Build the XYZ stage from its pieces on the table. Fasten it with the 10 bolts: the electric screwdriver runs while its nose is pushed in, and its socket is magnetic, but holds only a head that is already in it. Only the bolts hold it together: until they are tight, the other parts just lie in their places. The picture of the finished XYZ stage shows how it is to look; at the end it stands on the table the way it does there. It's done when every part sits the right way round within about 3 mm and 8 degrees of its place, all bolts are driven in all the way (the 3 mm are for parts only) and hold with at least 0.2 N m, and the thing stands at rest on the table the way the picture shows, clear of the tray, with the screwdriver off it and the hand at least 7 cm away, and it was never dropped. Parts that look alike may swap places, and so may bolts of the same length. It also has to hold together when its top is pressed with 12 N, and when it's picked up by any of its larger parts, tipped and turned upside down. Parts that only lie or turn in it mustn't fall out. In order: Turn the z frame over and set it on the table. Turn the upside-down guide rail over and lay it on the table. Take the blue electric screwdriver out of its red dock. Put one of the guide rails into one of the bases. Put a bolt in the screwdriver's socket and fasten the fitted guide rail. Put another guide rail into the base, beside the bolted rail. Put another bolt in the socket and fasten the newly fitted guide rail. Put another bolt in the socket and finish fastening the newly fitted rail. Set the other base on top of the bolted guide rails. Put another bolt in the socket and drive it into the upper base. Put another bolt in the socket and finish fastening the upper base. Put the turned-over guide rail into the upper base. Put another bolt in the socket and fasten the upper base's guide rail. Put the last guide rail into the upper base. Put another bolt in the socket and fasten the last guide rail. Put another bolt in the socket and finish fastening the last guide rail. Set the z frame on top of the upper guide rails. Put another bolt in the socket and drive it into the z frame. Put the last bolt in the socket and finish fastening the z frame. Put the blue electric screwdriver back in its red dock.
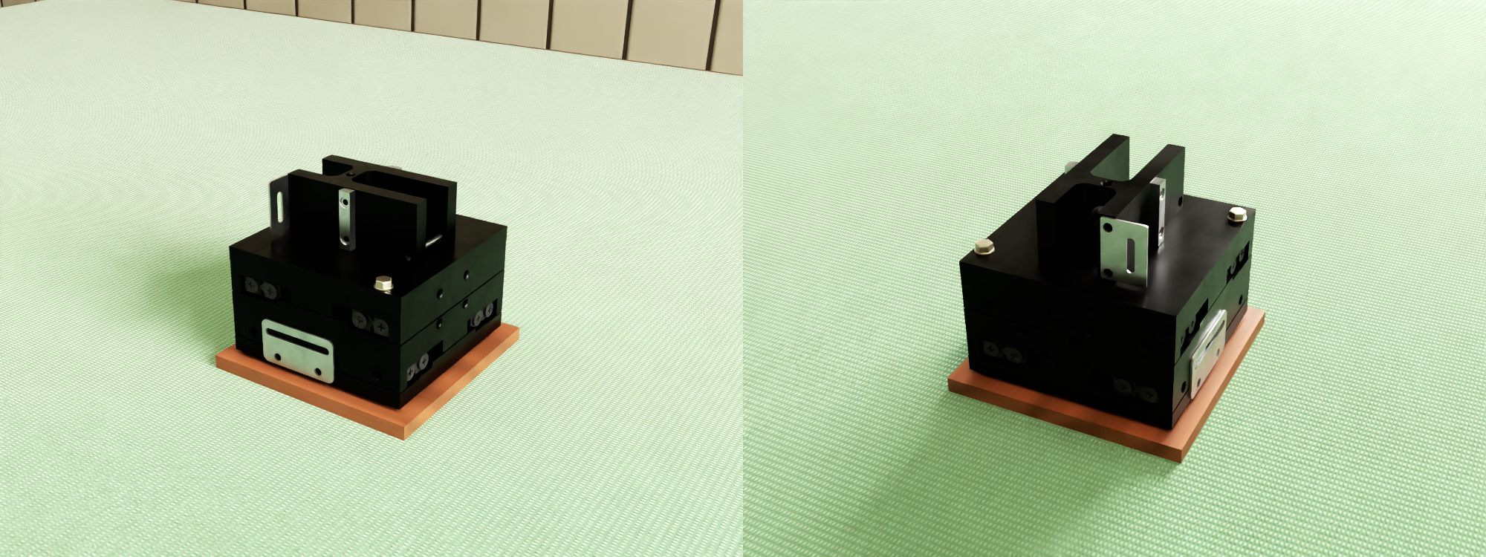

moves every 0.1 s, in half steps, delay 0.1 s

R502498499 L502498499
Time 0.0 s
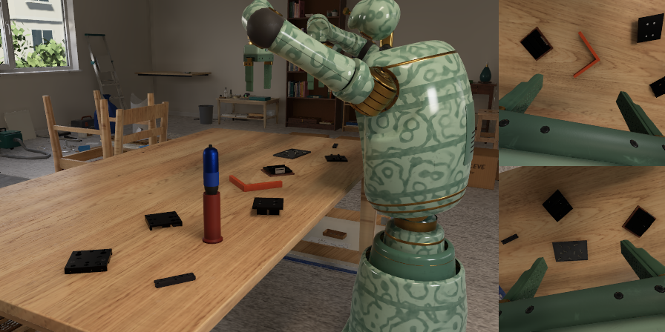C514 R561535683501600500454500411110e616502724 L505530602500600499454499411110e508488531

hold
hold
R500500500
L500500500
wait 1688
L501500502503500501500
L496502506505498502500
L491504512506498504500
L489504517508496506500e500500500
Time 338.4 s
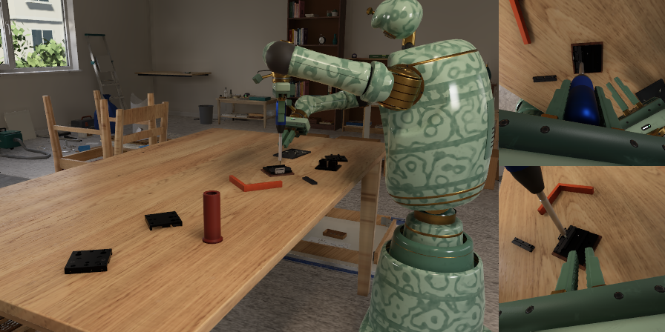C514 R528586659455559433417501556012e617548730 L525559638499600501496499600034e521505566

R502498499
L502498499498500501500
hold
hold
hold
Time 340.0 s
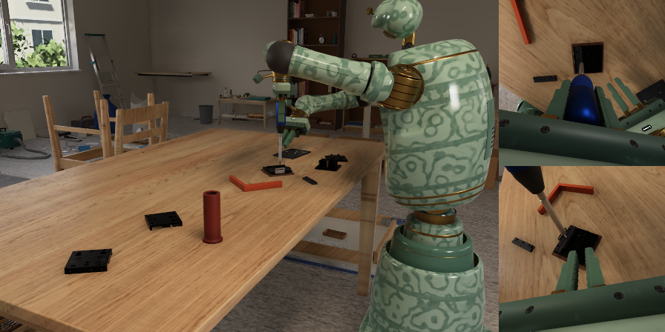C514 R528586659455559433417501556012e617548730 L525559638499600500496500600034e521505566

hold
hold
hold
hold
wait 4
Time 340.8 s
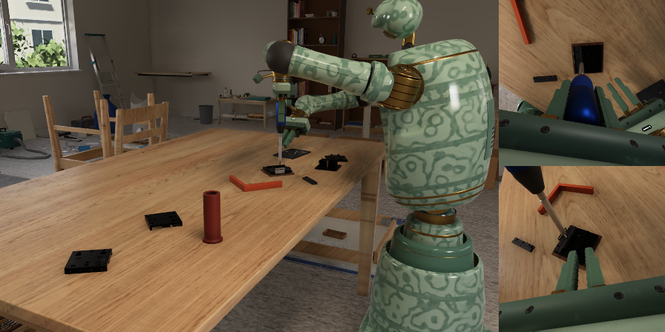C514 R528586659455559433417501556012e617548730 L525559638499600500496500600034e521505566

hold
hold
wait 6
L500498500
L500500500
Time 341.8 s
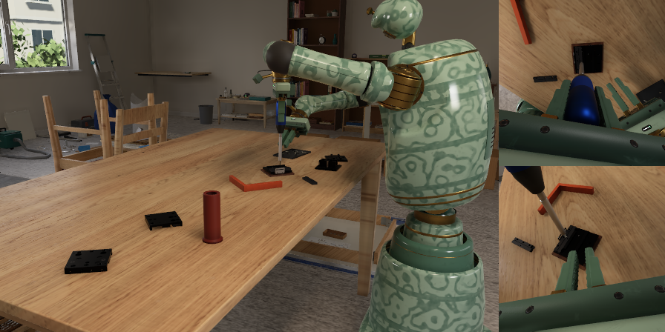C514 R528586659455559433417501556012e617548730 L525559638499600500496500600034e521505566

L502502499
L501502497
L499502498
L499504496
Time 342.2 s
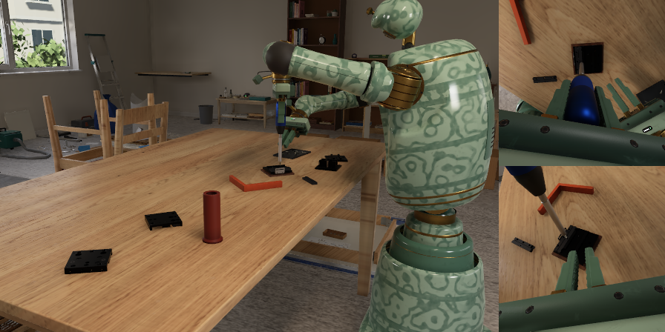C514 R528586659455559433417501556012e617548730 L525560638499600500496500600034e521505566

L499504498
L501502497
L502502499
L502502499
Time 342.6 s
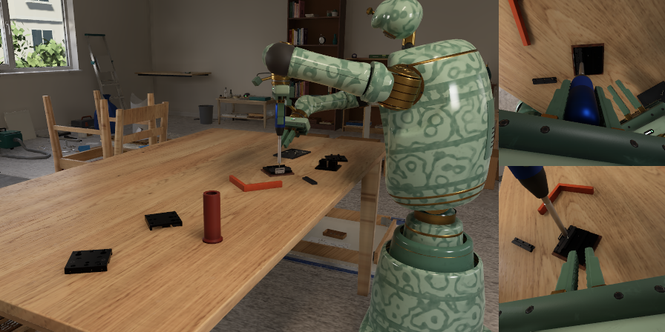C514 R528586659455559433417501556012e617548730 L524562638499600500496500600034e521506566

L502504499
L502498499
hold
hold
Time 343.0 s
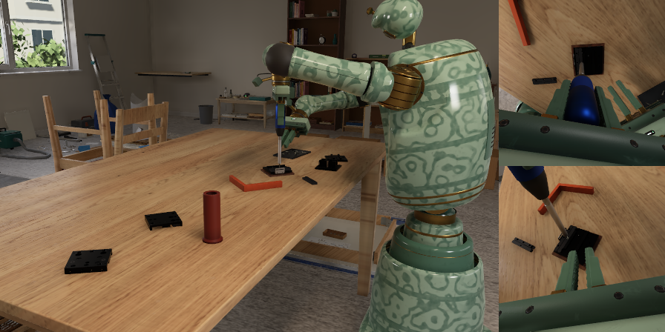C514 R528586659455559433417501556012e617548730 L524562638499600500496500600034e521506566

hold
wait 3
L499496498
L499498498
L501498497
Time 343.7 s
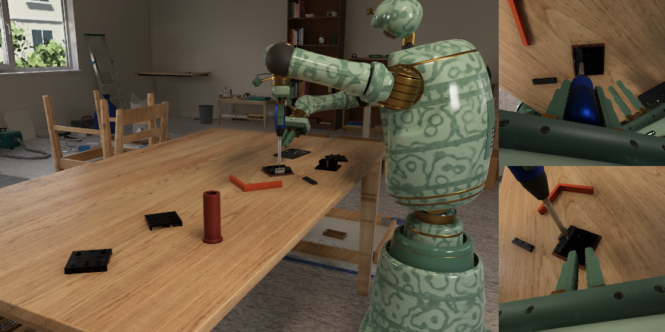C514 R528586659455559433417501556012e617548730 L524562638499600500496500600034e521507566

L503500497
L504500499
L504500501
L503500503
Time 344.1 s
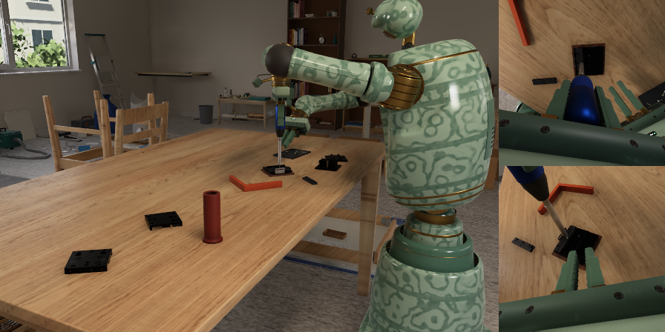C514 R528586659455559433417501556012e617548730 L525563638499600500496500600034e521507566

hold
L501498502
L501498502
L499500503
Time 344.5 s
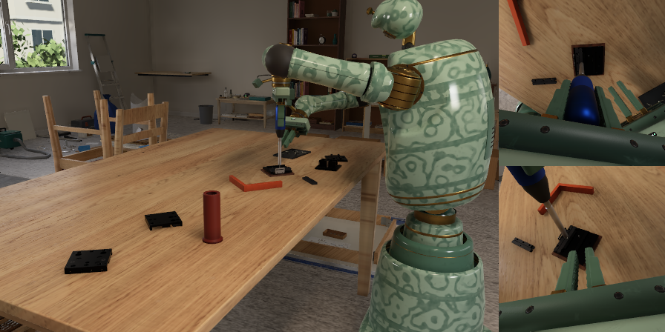C514 R528586659455559433417501556012e617548730 L525563638499600499496501600034e521507566

L498500501
L497500499
L499500496503500501500
L501500497
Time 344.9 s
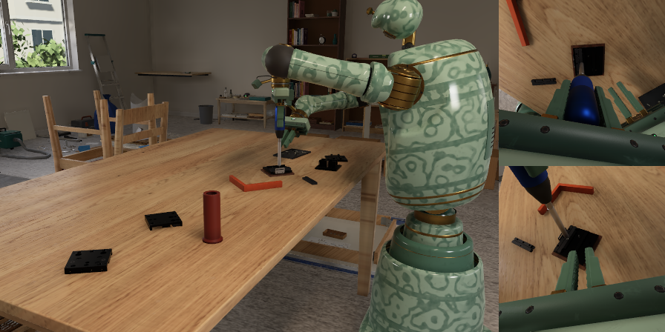C514 R528586659455559433417501556012e617548730 L524564638500600499496501600034e521507566

hold
L503498501
hold
hold
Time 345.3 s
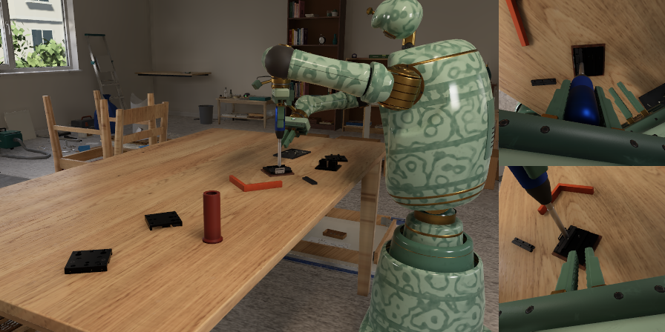C514 R528586659455559433417501556012e617548730 L524564638499600500496500600034e520508566

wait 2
L502500499
L502506499
L500510500
L500514500
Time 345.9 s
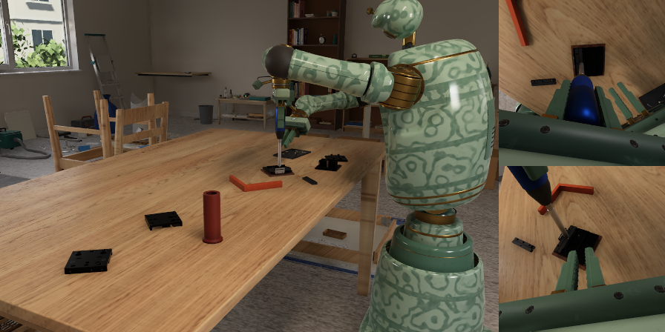C514 R528586659455559433417501556012e617548730 L525565638499600500496500600034e520508566

L500512500
L500512500
L500512500
L500514500
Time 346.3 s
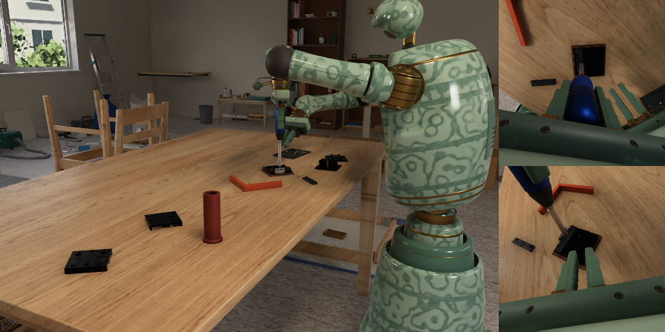C514 R529586659455559433417501556012e617548730 L525565638499600500496500600034e520508566

L500516500
hold
hold
L500516500
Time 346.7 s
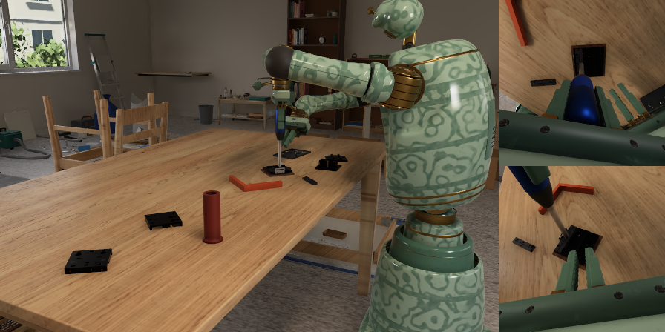C514 R529586659455559433417501556012e617548730 L525565638499600500495500600034e520508566

hold
L500516500
hold
L498518501
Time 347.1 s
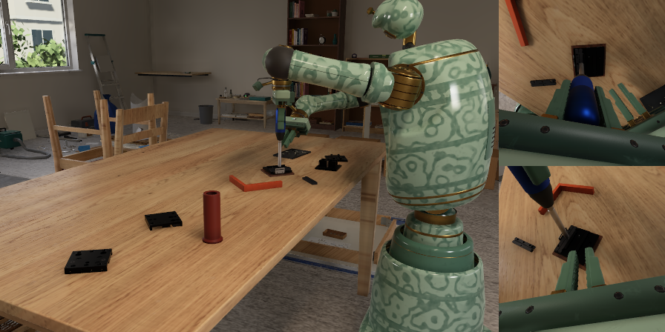C514 R529586659455559433417501556012e617548730 L525566638499600500495500600034e520509566

hold
L500516500
hold
hold
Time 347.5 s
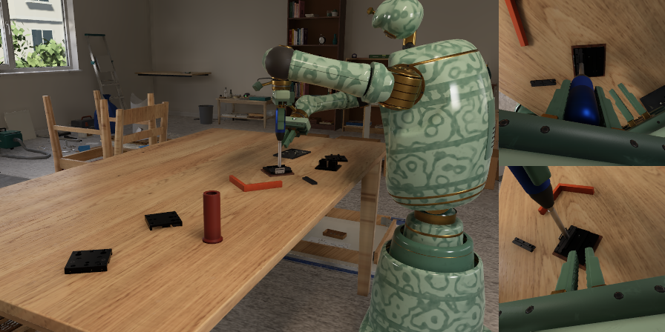C514 R529586659455559433417501556012e617548730 L525566638499600499495500600034e520509566

L500516500
hold
L498518501
hold
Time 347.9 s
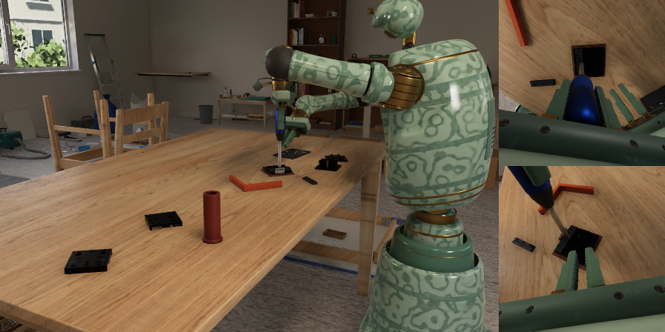C514 R529586659455559433417500556012e617548730 L525566638499600500495500600034e520509566

hold
L500516500
hold
L500516500
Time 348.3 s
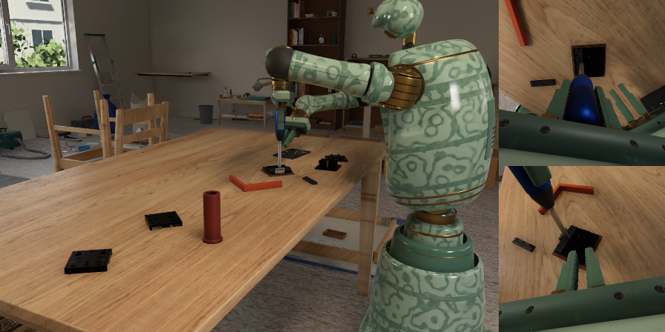C514 R529586659455559433417501556012e617548730 L525566638499600499495500600034e520509566

hold
L500518500
hold
hold
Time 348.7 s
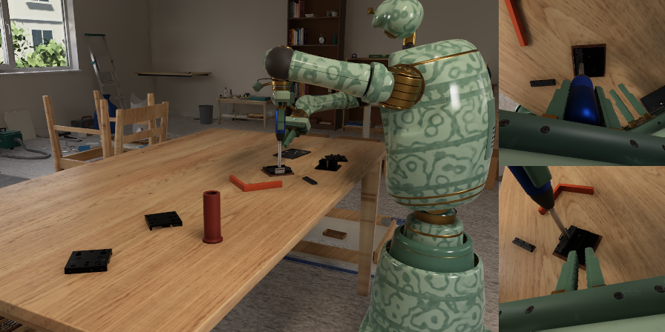C514 R529585659455559433417500556012e617548730 L525566638499600500495500600034e520509566

hold
hold
hold
hold
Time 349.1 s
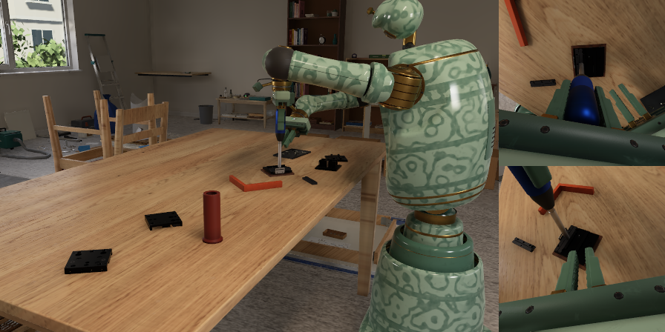C514 R529585659455559433417500556012e617548730 L525566638499600500495500600034e520509566

hold
L498518501
hold
hold
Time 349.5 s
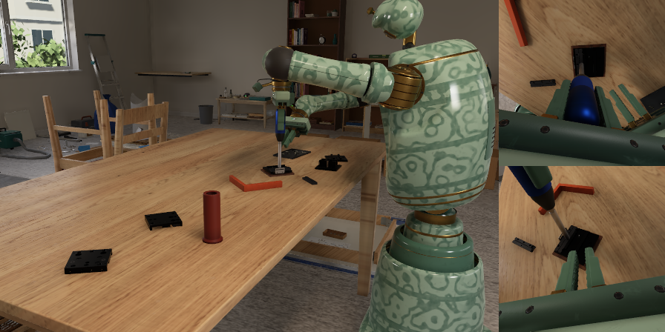C514 R529585659455559433417500556012e617548730 L525566638499600499495500600034e520509566

hold
hold
hold
L500518500
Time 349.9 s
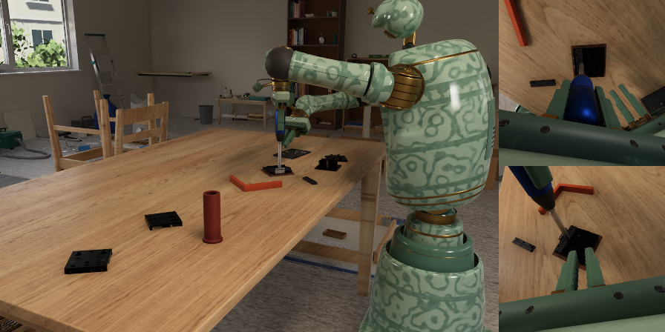C514 R529585659455559433417500556012e617548730 L525567638499600499495501600034e520509566

hold
hold
hold
hold
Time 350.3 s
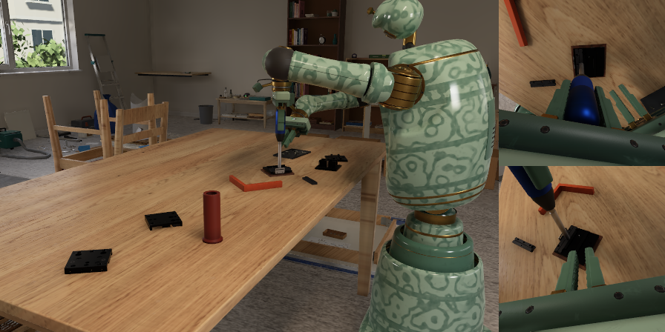C514 R529585659455559433417500556012e617548730 L525567638499600500495500600034e520509566

hold
hold
hold
hold
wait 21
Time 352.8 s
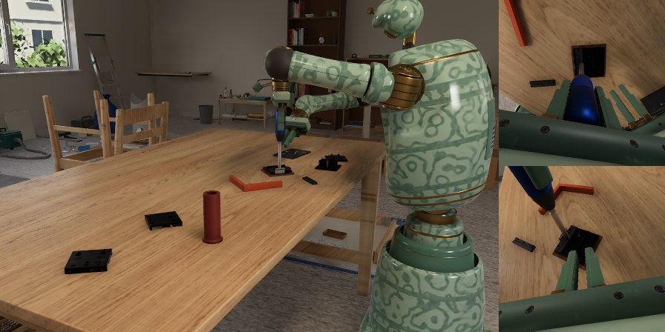C514 R529585659455559433417500556012e617548730 L525567638499600500495500600034e520509566

hold
hold
hold
hold
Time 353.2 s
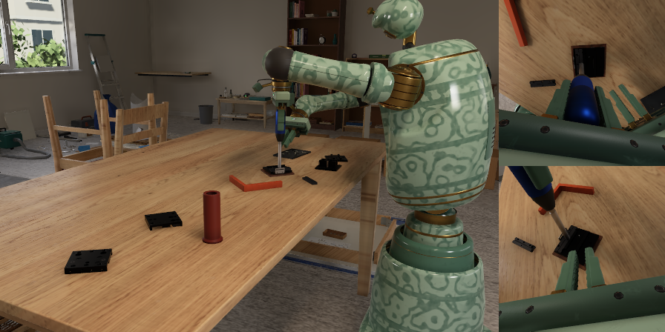C514 R529585659455559433417500556012e617548730 L525567638499600500495500600034e520509566

hold
R497504497
R492510490
R486520477
R478530467
R475534464
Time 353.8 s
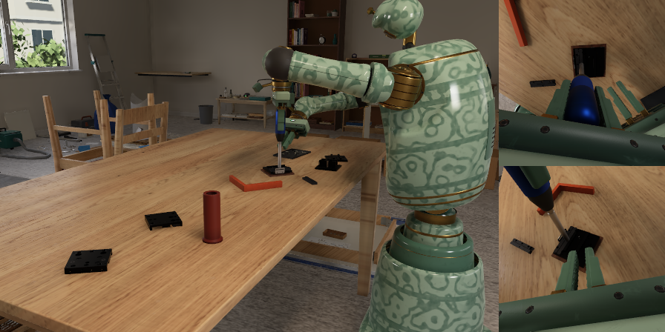C514 R527587657455559433417500556012e615549729 L525567638499600500495500600034e520509566

R477534470
R481532475
R484528478
R488524483
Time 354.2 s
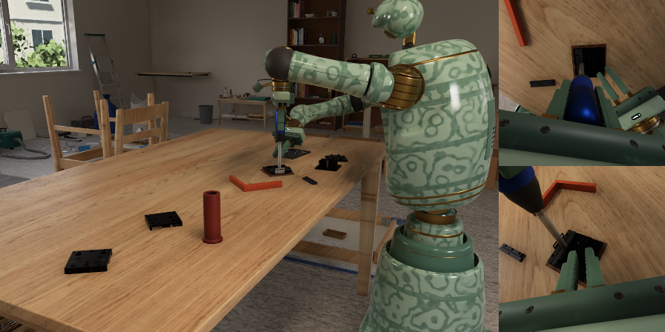C514 R523594650455559433417501556012e609553723 L525567638499600500495500600034e520509566

R492520490
R495512493 L500516500
R497508499 L500514500
L500508500
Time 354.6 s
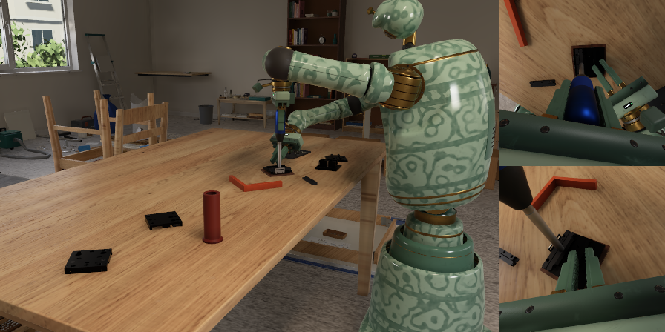C514 R521598647455559433417501556012e607555720 L525567638499600500495500600034e520509566

L501502502
L501492502
L500478500
L499466496
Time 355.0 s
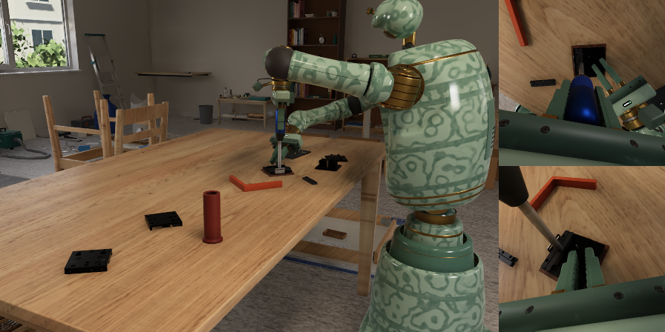C514 R521599647455559433417501556012e607556720 L525566638499600499495501600034e520509566

L497448491
L492446477
L482448460
R503500501 L473454442
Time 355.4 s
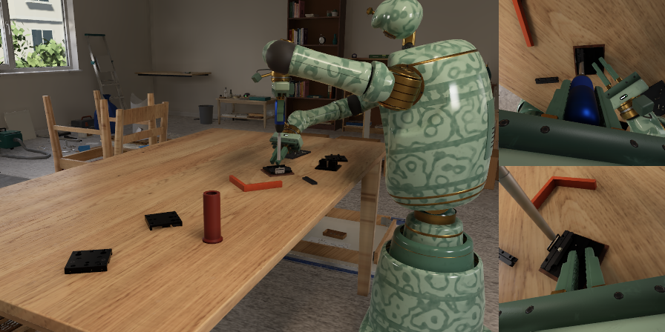C514 R521599647455559433417501556012e607555720 L523557636499600500496499600034e521504563

R503496503 L468458427
R505490507 L464460415
R508482510 L461458412
R514474514 L460458410
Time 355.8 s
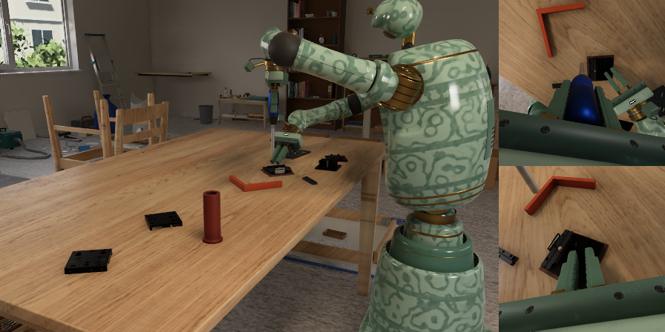C514 R521598648455559433417501556012e608555721 L517548621499600501496499600034e522499549

R516466520 L458460411497500499500
R518458528502500499505 L458462411
R520448533504498501500 L458462411
R521446535513494500511 L459462408
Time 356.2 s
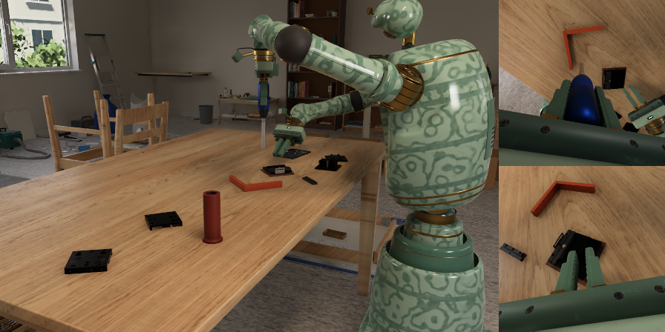C514 R524591653455559434417500556017e611551725 L508541603499600500496500600034e527497534

R514450540527486499500 L460462410
R505456539545478495525 L461464414
R494460538561466491500 L466468423
R489462536572456487526 L474472437
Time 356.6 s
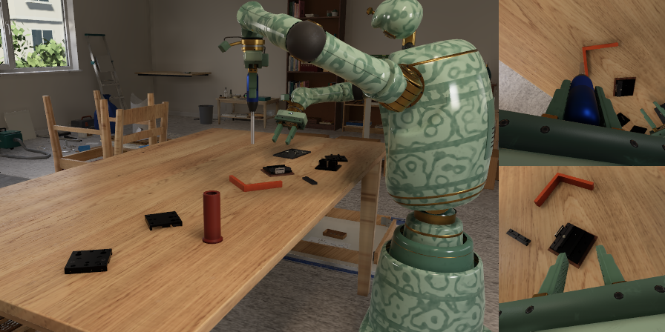C514 R526581661461571442413491548053e610539729 L500533585499600500496500600034e532495522

R485460537577448484500 L482480455
R485460537573448479520 L489488474
R487464534563452476500
R490470527549460476506
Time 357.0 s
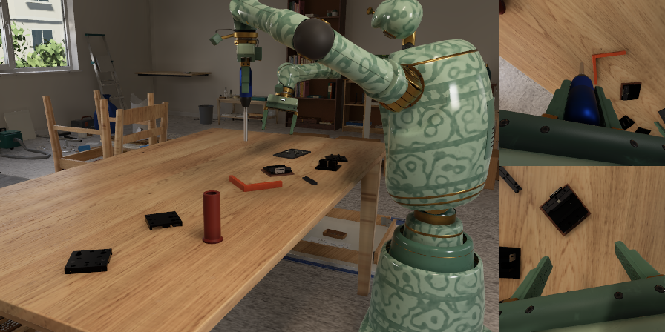C514 R524573668484596475401486509100e595516717 L495529575499600500496500600034e535494518

R494478519532472482500 L503496501
R497486510519484489500
hold
hold
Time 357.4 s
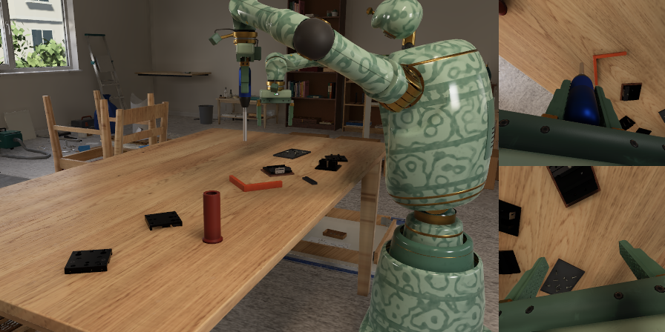C514 R522569672500600498401500486106e587506704 L495529575499600499496501600034e535494518

hold
hold
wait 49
B500502500
B500505500
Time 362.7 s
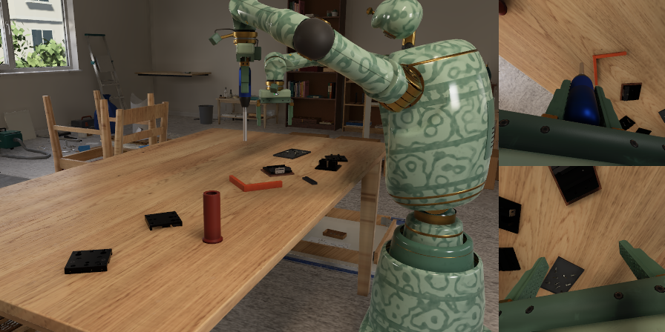C514 R522569672500600500401500485106e587505703 L495529575499600499496501600034e535494518

R502498499 B500509500
B500514500
B500518500
B500521500
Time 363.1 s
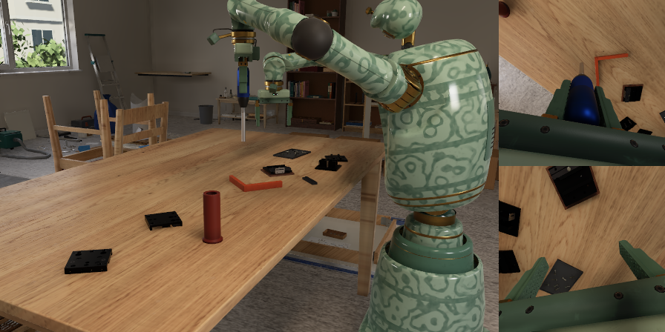C514 R520569669500600500401500485106e585505700 L493529572499600499496501600034e534494515

B500525500
B500529500
B500533500
B500536500
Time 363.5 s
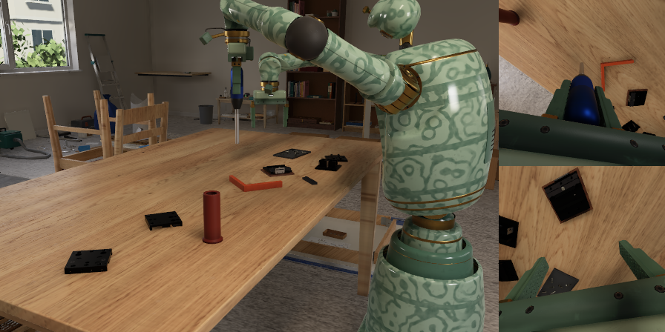C514 R516569660500600500401500485106e581505691 L489529563499600499496501600034e529494506

B500540500
B500543500
B500546500
B500549500
